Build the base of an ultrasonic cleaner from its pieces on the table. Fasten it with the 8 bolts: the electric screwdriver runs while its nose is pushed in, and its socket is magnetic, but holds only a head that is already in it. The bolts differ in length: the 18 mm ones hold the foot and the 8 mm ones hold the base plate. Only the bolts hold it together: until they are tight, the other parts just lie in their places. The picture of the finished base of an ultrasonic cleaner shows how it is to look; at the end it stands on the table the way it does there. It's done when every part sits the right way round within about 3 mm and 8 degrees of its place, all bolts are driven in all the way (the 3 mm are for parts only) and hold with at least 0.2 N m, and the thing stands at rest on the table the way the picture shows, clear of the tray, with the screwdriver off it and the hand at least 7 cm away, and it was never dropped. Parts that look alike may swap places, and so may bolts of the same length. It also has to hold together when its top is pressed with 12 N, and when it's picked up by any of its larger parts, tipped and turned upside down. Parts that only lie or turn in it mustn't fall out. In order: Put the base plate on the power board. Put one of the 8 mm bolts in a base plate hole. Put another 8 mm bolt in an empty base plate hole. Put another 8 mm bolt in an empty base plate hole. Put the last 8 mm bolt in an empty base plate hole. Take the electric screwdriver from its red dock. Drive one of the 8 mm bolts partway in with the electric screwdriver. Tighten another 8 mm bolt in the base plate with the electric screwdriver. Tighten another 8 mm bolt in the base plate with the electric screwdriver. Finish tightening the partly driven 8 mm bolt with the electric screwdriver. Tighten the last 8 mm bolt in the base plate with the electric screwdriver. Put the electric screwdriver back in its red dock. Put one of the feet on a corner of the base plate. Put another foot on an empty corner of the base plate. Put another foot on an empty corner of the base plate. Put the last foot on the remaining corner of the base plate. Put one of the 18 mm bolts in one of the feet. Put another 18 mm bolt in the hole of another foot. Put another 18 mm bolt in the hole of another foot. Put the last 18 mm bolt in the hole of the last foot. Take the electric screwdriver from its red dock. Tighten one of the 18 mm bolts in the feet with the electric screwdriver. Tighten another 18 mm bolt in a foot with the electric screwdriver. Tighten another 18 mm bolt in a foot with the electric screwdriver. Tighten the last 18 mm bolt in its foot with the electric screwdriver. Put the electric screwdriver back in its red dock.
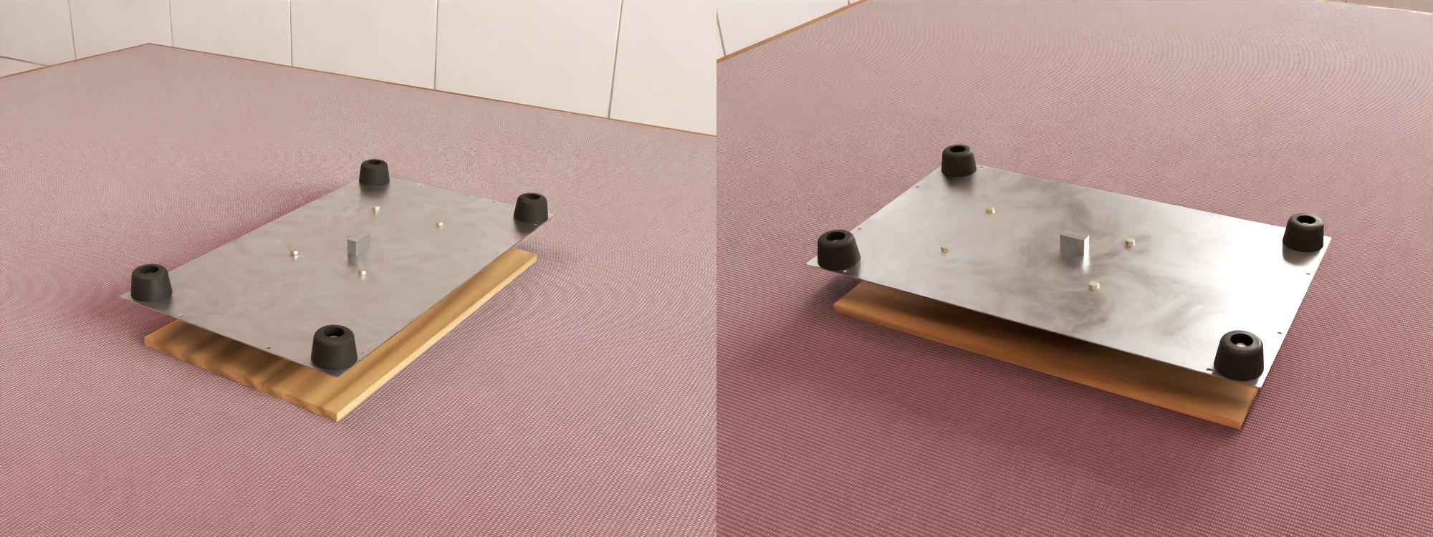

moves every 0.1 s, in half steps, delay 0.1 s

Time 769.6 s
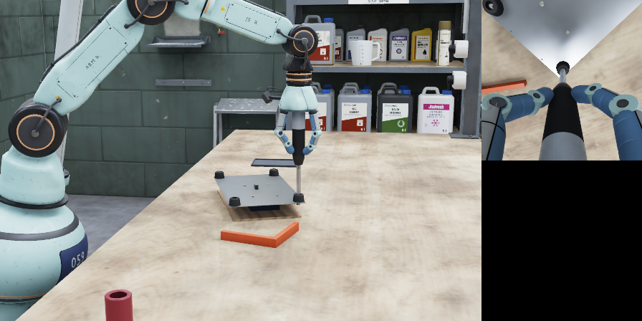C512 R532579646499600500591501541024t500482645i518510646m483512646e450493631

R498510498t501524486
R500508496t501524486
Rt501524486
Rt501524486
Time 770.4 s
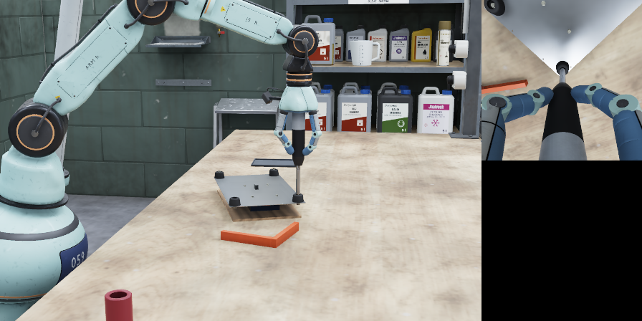C512 R532579645499600500591501541024t500481645i518510646m483511646e450494631

R504510498t501524486
R504510498t501524486
R504508500t501524486
Rt501524486
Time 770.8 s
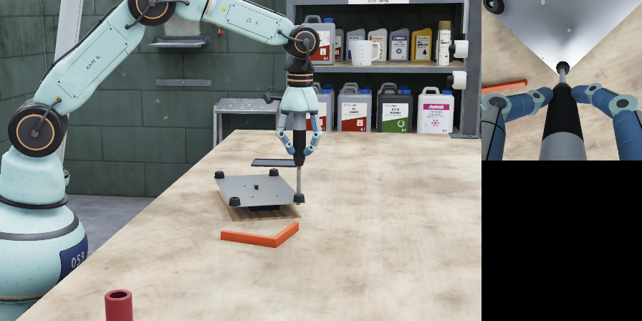C512 R533579645499600500591501541024t500481645i518510646m482511646e451494631

R502508502t501524486i461484469
R502508504t501524486i462485470
Rt501524486
R498508502t501524486m537481470
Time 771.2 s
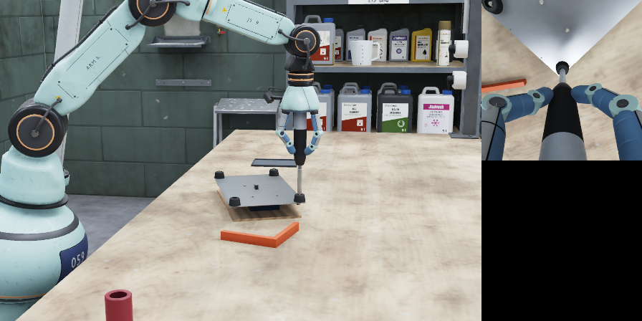C512 R533579646499600500591501541024t500481645i518510646m483511646e451494632

R498508502i462484471
R498508502
R498508502t501524487
Rt501524487
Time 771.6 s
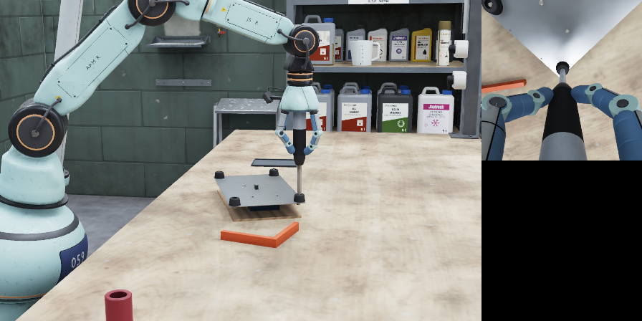C512 R533579646499600500591501541024t500481645i518510646m483512646e451494632

R498508500
Rt501524486
R498508498t501524486
hold
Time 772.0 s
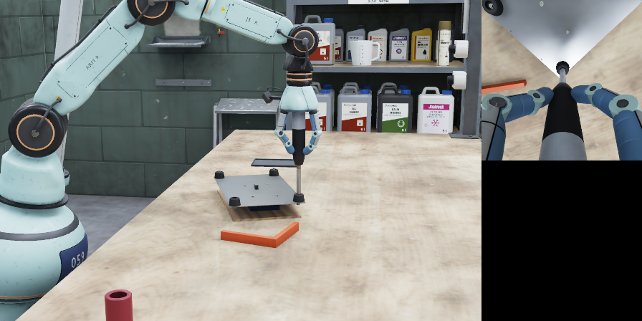C512 R532579646499600500591501541024t500481645i518510646m483512646e450493632

R500508498t501524487
R500508498t501524487
R502508498
hold
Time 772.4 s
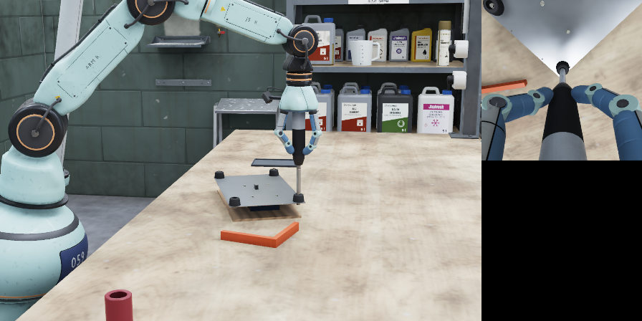C512 R532579646499600500591501541024t500481645i518510646m483511646e450494631

Rt501524487m538481470
R502508500m537481470
R502508500
hold
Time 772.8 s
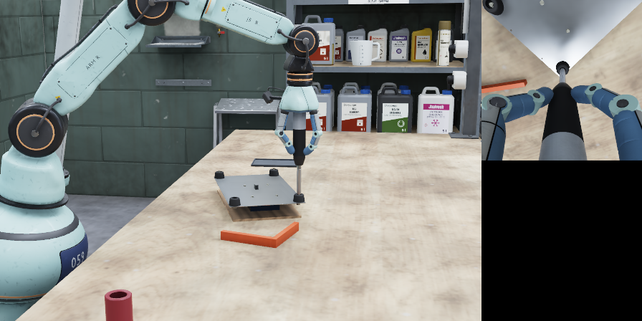C512 R533579646499600500591501541024t500481646i518510646m483511646e451494631

R502508502t501524486m538481470
R500508502t501524487
hold
R498508500
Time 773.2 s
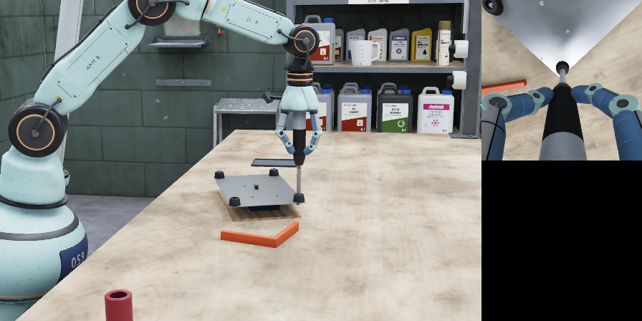C512 R533579646499600500591501541024t500481645i518510646m483512646e450494632

R498508498
hold
Ri461485470
R502510500
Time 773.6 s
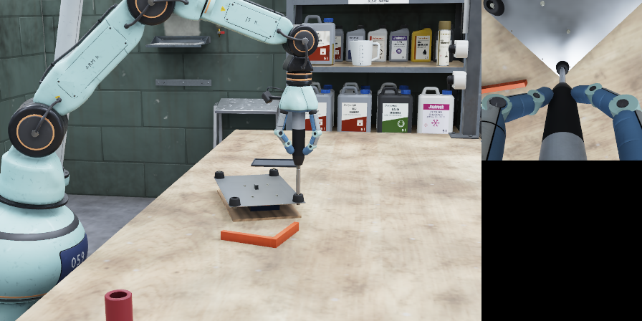C512 R532579646499600500591501541024t500481645i518510646m483512646e450493631

hold
hold
hold
hold
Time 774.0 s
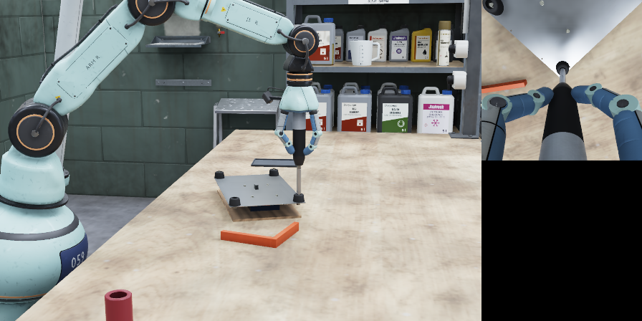C512 R532579646499600500591501541024t500481645i517510646m483511646e450494631

hold
hold
hold
Rt501523487
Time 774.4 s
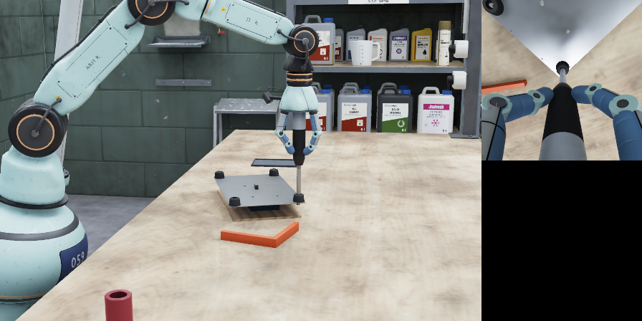C512 R532579646499600500591501541024t500481645i518510646m483511646e450494631

Rt501523487
Rt501523487
Rt501523487
Rt501523487
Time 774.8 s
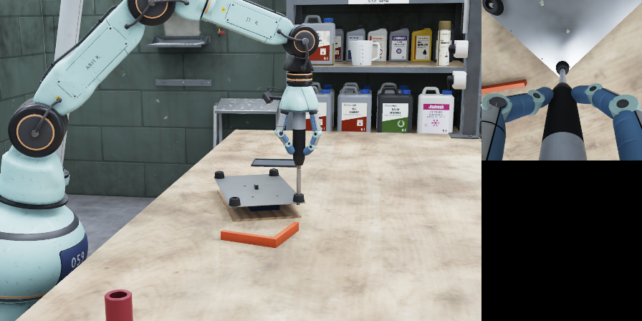C512 R532579646499600500591501541024t500481645i517510646m483511646e450494631

Rt501523487i462484470
Rt501523487
R500506500t501523487
R500504500t501523487
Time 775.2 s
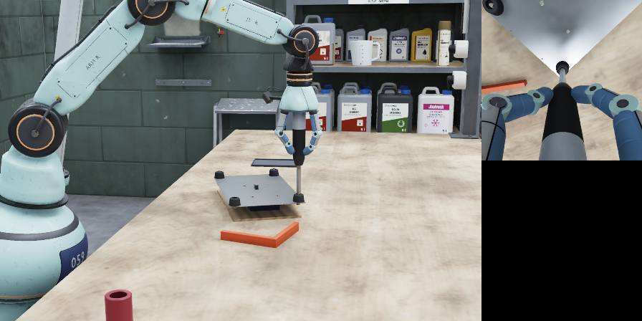C512 R532579646499600500591501541024t500481645i518510646m483511646e450494631

R500502500t501523487
R500498500t501523487
R500498500t501523487
R500500500t501523487
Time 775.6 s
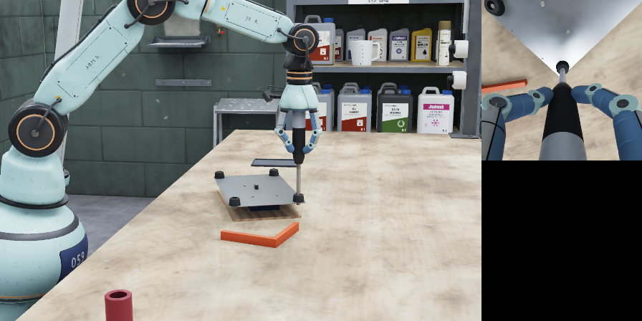C512 R532578646499600500591501541024t500481645i518510646m483511646e450493631

R500500500t501523487
Rt501523487
Rt501523487
Rt501523487
Rt501523487
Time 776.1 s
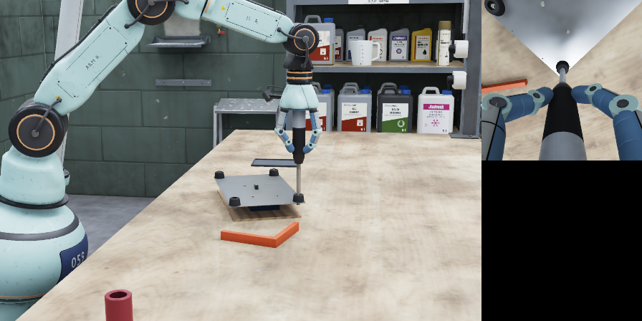C512 R532578646499600500591501541024t500481645i518510646m483512647e450493631

Rt501523487
Rt501523487
Rt501523487
Rt501523487
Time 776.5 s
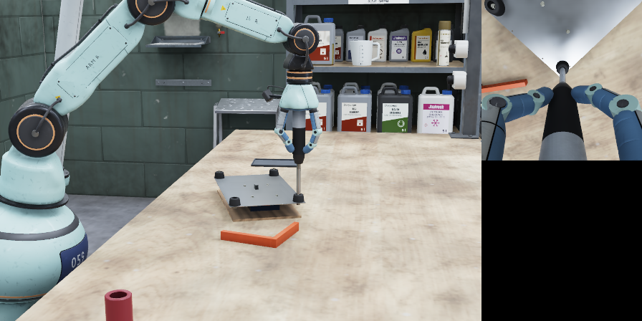C512 R532578646499600500591501541024t500481645i518510646m483512647e450493631

Rt501523487m538482470
Rt501523487
Rt501523487
Rt501523487
Rt501523487
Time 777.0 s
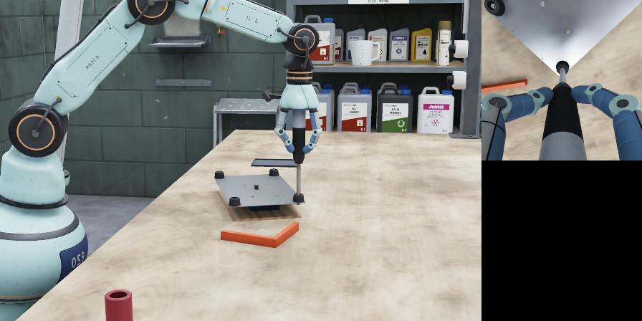C512 R532578646499600500591501541024t500481645i518510646m483512646e450493631

Rt501523487
Rt501523487
Rt501523487
Rt501523487
Rt501523487
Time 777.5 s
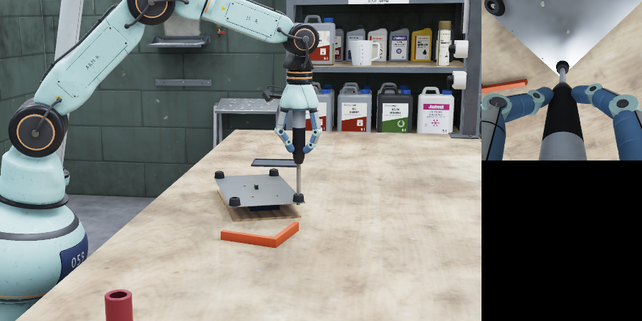C512 R532578646499600500591501541024t500481645i518510646m483512646e450493631

Rt501523487
Rt501523487
Rt501523487
Rt501523487
